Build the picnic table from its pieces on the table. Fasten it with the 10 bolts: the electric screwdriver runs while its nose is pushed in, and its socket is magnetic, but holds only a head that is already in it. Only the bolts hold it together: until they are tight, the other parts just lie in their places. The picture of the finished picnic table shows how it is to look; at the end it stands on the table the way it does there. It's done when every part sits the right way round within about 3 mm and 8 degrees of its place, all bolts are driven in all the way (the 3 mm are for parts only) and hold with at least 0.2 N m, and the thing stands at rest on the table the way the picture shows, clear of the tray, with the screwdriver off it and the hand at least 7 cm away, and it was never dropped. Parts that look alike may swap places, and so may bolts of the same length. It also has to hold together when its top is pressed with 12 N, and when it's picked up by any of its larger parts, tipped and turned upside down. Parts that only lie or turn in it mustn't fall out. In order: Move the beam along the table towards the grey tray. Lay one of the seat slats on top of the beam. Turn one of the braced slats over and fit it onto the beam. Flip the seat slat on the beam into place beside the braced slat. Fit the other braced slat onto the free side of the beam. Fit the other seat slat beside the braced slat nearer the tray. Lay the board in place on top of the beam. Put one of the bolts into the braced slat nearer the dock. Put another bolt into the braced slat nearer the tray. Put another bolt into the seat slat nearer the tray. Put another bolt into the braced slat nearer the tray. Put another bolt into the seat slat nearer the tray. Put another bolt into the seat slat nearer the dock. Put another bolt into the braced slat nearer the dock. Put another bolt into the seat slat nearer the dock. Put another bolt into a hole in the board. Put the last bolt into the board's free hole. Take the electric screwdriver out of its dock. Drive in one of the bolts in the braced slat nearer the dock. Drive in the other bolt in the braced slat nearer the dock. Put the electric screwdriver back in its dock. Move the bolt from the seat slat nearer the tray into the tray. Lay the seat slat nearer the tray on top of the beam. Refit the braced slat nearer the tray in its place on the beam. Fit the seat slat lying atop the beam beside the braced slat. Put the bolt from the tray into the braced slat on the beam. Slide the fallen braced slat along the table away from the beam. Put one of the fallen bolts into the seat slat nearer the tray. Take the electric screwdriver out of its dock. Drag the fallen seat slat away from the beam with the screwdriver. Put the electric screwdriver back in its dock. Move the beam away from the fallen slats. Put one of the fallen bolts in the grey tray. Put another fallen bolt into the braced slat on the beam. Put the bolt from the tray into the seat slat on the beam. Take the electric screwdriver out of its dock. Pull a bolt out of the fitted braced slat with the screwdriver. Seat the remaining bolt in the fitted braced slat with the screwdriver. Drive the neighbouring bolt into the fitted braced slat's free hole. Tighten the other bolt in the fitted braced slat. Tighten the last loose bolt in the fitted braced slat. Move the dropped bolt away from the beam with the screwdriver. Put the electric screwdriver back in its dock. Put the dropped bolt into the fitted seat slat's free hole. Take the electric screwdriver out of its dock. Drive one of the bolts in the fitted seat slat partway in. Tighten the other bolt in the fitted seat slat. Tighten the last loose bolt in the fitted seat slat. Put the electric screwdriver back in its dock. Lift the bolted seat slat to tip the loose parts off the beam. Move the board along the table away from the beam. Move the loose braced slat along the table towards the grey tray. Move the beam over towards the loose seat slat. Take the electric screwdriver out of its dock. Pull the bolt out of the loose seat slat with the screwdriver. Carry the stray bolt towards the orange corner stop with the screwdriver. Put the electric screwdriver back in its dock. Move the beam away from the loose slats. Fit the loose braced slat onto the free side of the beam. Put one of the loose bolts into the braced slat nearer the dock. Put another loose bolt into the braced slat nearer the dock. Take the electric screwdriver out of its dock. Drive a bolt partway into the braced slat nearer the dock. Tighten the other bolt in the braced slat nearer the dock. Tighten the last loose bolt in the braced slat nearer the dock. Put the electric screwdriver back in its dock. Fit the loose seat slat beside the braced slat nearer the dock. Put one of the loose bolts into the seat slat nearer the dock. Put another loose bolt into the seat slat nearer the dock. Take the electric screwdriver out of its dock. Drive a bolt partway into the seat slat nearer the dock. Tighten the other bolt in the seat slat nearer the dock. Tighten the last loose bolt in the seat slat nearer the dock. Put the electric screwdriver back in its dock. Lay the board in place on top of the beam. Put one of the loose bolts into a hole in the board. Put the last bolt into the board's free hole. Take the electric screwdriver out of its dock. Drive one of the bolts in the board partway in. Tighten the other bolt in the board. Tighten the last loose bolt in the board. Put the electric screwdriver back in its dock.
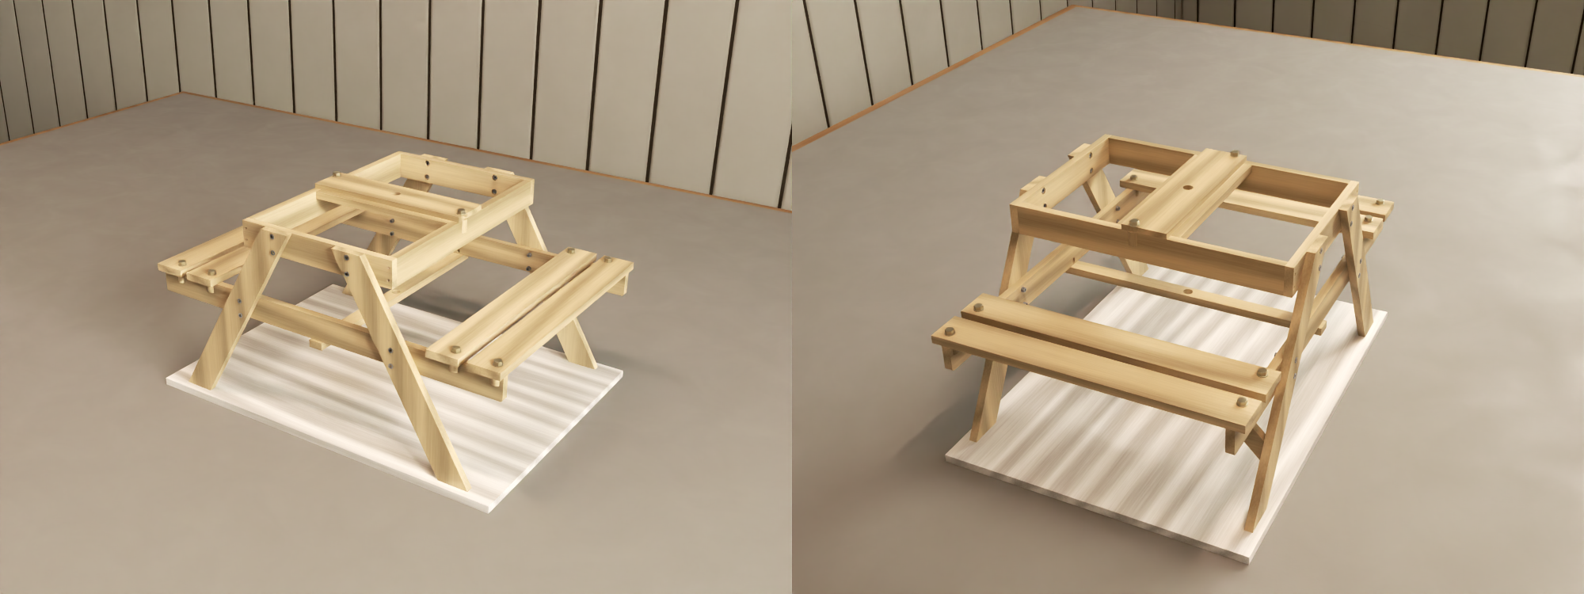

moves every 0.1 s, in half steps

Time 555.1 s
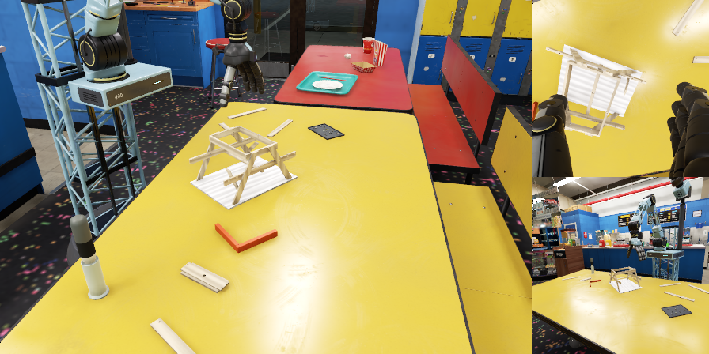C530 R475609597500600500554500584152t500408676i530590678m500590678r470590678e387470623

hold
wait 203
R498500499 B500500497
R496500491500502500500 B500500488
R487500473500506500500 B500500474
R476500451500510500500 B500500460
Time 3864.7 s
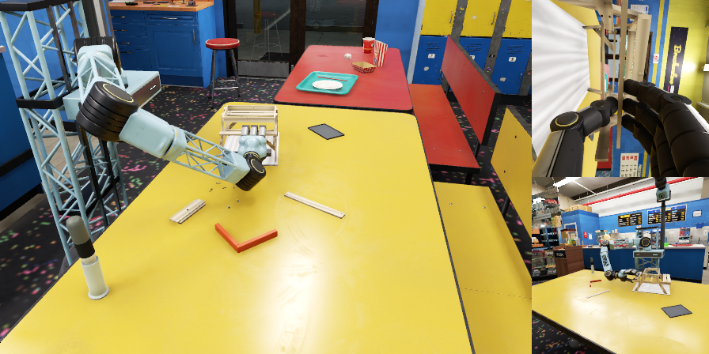C530 R488650603505495600500400495002t500486676i530511679m500511678r470512678e401585491

R500502504
hold
hold
Rm500498500
Rr500497499
hold
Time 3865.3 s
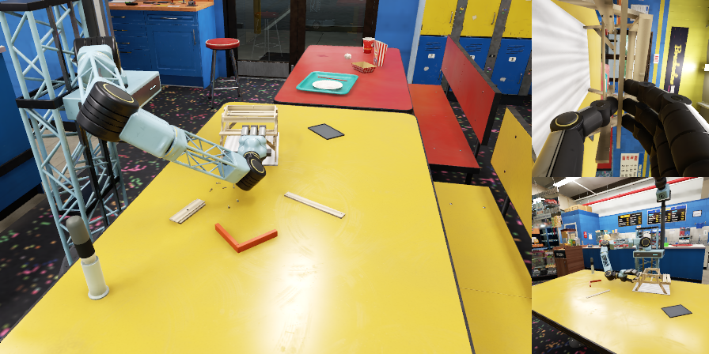C530 R488650603505495600500400495002t500486676i530511679m500511679r470512678e401585491

hold
Rm500498499
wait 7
R499504502
R499508502499500502500
R501510503
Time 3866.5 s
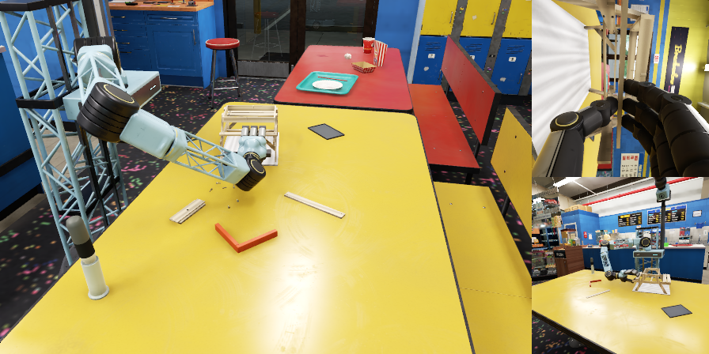C530 R487651603505496600501400495002t500486676i530511679m500511679r470512678e401585491

R501510503
hold
hold
hold
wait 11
R501500498
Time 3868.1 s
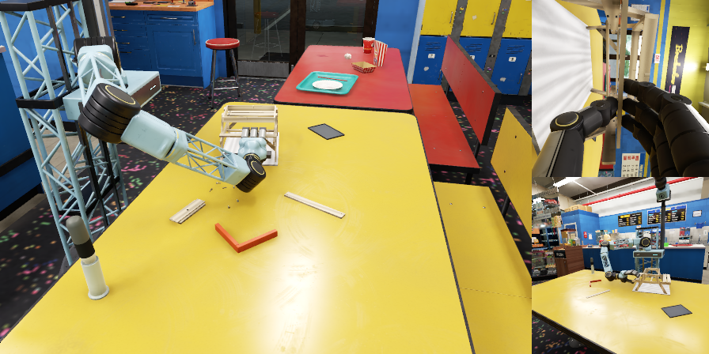C530 R488653604505496600501400496002t500486676i530511679m500511679r470512678e402586491

hold
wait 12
Rt500503499i500498499r500498499
Rt500501500i500499500m500499500r500499500
Rt500499500i500501500m500501500r500501500
hold
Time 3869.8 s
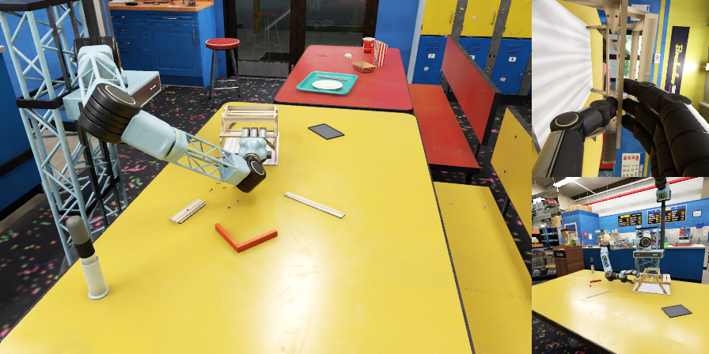C530 R488653604505496600501400496003t500485677i530511679m500512679r470512679e402586491

Rt500499500i500501500m500501500r500501500
Rt500499500i500502500m500502500r500502500
Rt500496500i500504500m500504500r500504500
Rt500493500i500508500m500507500r500507500
Rt500494499
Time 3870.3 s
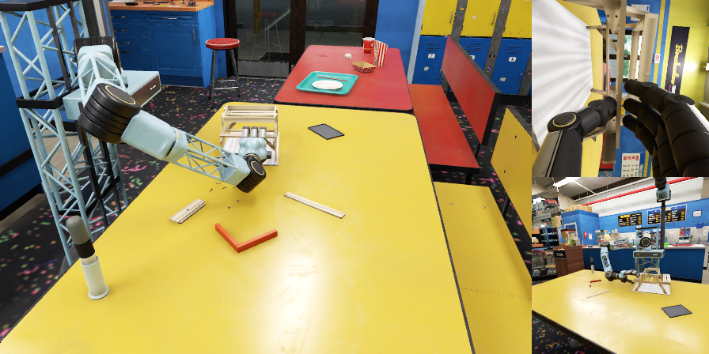C530 R488653603505496600501400496011t500481677i530516679m500516679r470516679e402586491

Rt500497499
Ri500501499m500502499
Rr500500499
R501500498
R500500491
R499500481
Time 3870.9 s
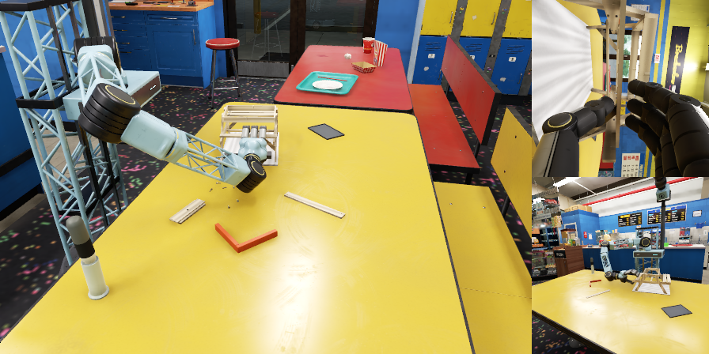C530 R488653603505496600501400496018t500478676i530519678m500520678r470519678e402586491

R497498467
R496494457
R497482455e488474493
R497466460
R498450465
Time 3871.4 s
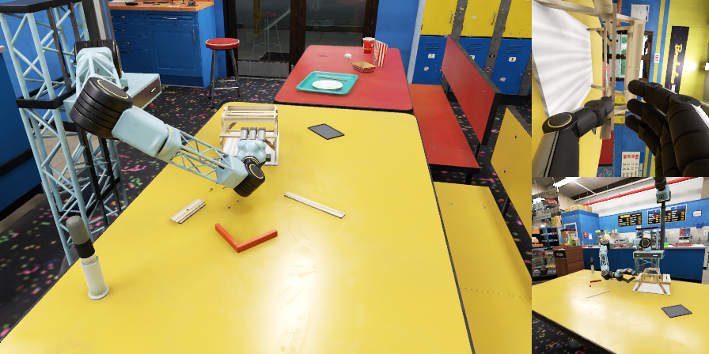C530 R487649592506496600501400496018t500478676i530519678m500520678r470519678e398581490

R498444470
R500456479
R499472488
R499488493
R501496498
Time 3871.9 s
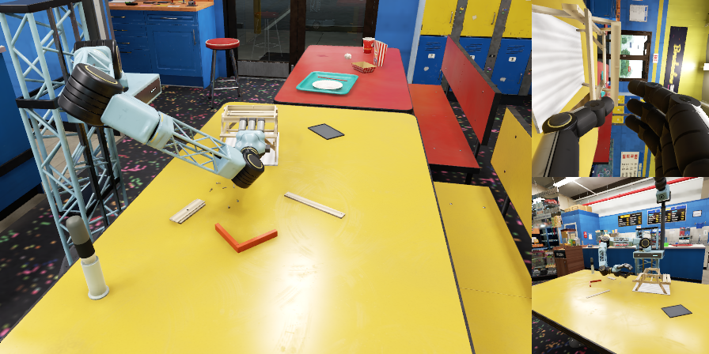C530 R487639587505496600501400496018t500478676i530519678m500520678r470519678e394573489

hold
hold
hold
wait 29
Rt500497501i500504502m500502501r500504502
Rt500482506i500522505m500518505r500528506
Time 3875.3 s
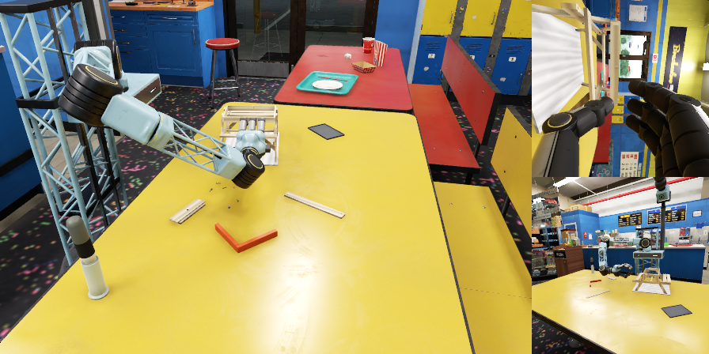C530 R487639587505496600501400496021t500477676i530521679m500521678r470522679e394573489

Rt500457507i500564502m500541506r500564502
Rt500438501i500591484m500560501r500590483
Rt500445495i500579475m500550496r500575475
Rm500533494r500544477
Ri500519486r500518487
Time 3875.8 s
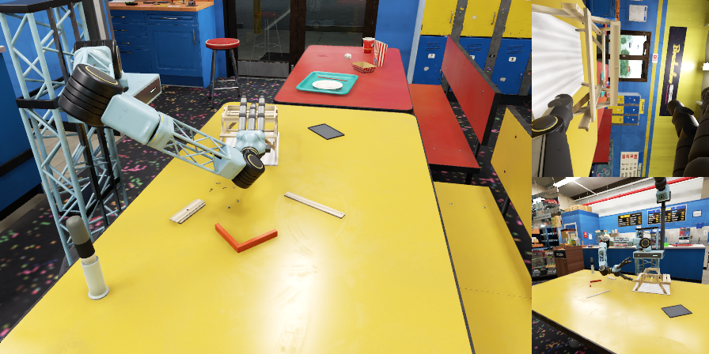C530 R487639587505496600501400496151t500413678i530619661m500587680r470619661e394573489

Rt500492497m500506498r500508494
hold
hold
Ri500501499
Rr500502498
Rr500502498
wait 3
Rr500503497
hold
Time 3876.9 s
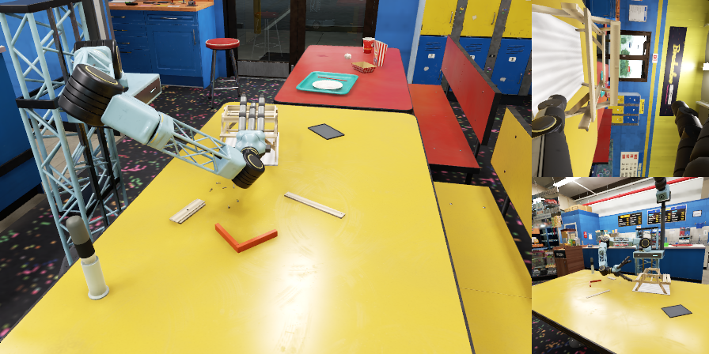C530 R487639587505496600501400496152t500407676i530625657m500590678r470623659e394573489

R500500500499500502500t500504500m500497500r500502498
R499498502495500502500t500508500m500493500
R499496502490502502500t500510500m500491500
R500494504486502501500t500510500m500490500
R499492506483502502500t500510500m500490500
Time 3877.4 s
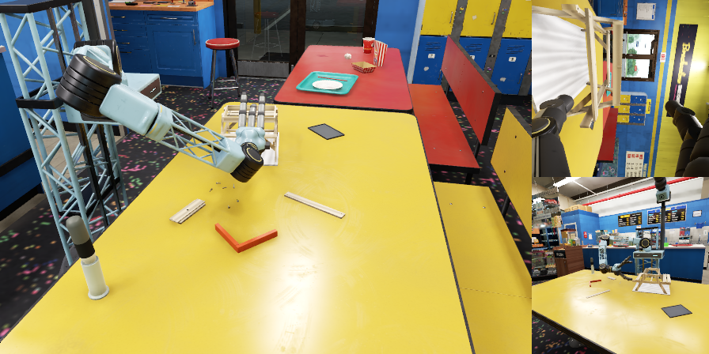C530 R487638588506504600502400504136t500419676i530625657m500578679r470622660e394568489

R501490507479502505500t500508500m500490500
R499490506477504506500t500507499m500490499
R499490506476504503500t500506499m500490499
R499488506476502503500t500506500m500490500
R501488507475502505500t500507500m500490500
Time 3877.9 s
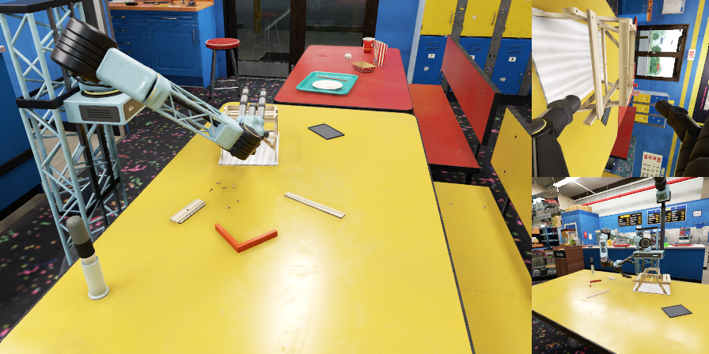C530 R487636589508526596507403525111t500428676i530625657m500563678r470622660e394549493

R502490508475504505500t500508500m500489500
R500490509475504505500t500509500m500488500
R501488507476502503500t500509500m500488500
R500488509476502503500t500509500m500488494
R501490507475504505500t500509500m500489489
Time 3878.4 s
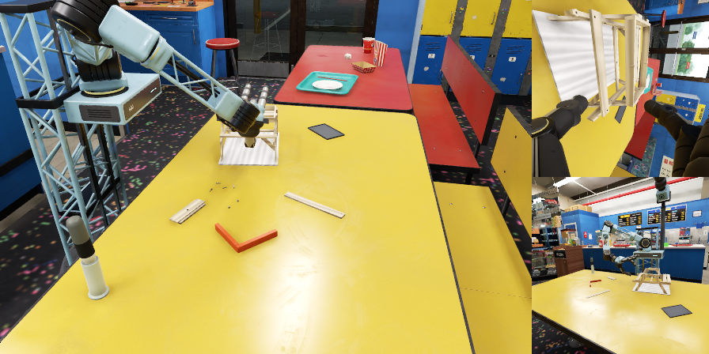C530 R487634591510547588511412546081t500440676i530625657m500544675r470622660e396528502

R500490509477504506500t500509500m500489485
R500490509478502504500t500509500m500490488
R500490509476502503500t500509497m500490492
R502488510475504505500t500510492m500490497
R501488512475504505500t500511487m500491499
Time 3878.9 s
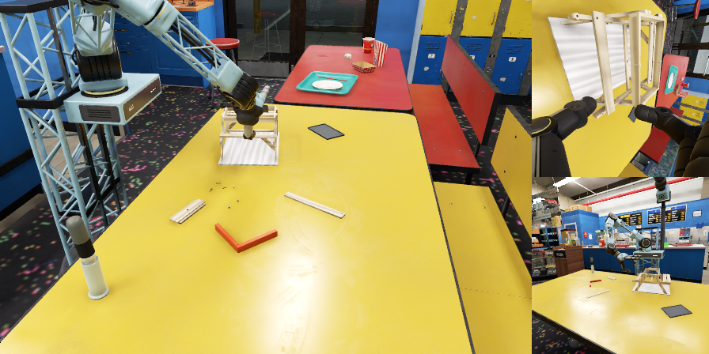C530 R487632593510564576516423562054t500452673i530625657m500529660r470622660e399508516

R502490510475502505500t500511485m500490500
R500490509475502505500t500510489m500490500
R502490510475502505500t500509494m500489500
R499490511476502503500t500507498m500495500e515438583
R499490511475504505500t500506500m500495500
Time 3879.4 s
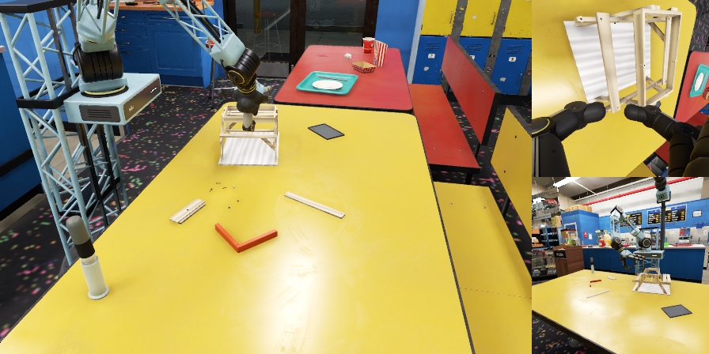C530 R487629596509581558521442578023t500469657i530625657m500515660r470622660e403491535

R499490511477504506500t500505501
R502490510475502505500t500507500
R500492509475502505500t500509500
R498490512475502505500t500511500
R499490511475502505500t500502499m500497499
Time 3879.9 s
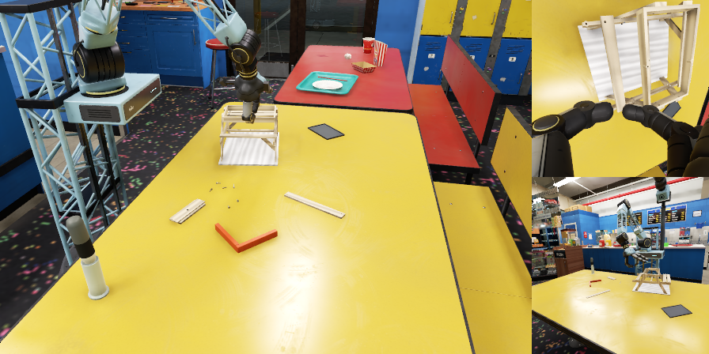C530 R487627598506592538526462589010t500480658i530625657m500513660r470622660e406479557

R502490510475504505500t500505496i500495504m500490494r500500499
R502492510475504505500t500509494i500493506m500483489r500496503
R501492512475502505500t500510494i500493506m500485490r500493505
R502490510475502505500t500507497i500492506m500493496r500494505
R502490510478502504500t500501503i500506495m500510506r500512490
